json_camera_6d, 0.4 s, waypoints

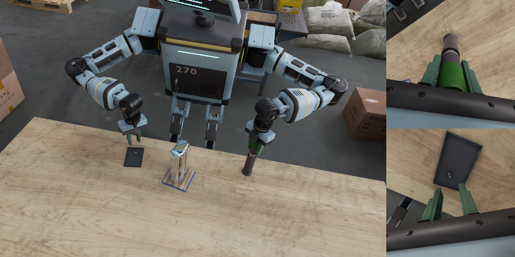R -262 54 1288, -8 74 67, -84 32 -44, 30. L 255 86 1208, -8 73 68, 61 57 -55, 36. Base. Camera 1007, 8 -74 -67
{"right": {"position": [-0.262, 0.054, 1.288], "rotation": [0.540, 0.599, -0.592, -0.838, 0.317, -0.443], "gripper": 0.030}, "left": {"position": [0.255, 0.086, 1.208], "rotation": [0.790, -0.367, 0.491, 0.608, 0.573, -0.550], "gripper": 0.036}, "base": [0.000, 0.000, 0.000]}

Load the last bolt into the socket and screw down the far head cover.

{"right": {"position": [-0.264, 0.072, 1.305], "rotation": [0.543, 0.598, -0.590, -0.836, 0.319, -0.446], "gripper": 0.022}, "left": {"position": [0.255, 0.086, 1.208], "rotation": [0.790, -0.367, 0.491, 0.608, 0.571, -0.551], "gripper": 0.027}, "base": [0.000, 0.000, 0.000]}
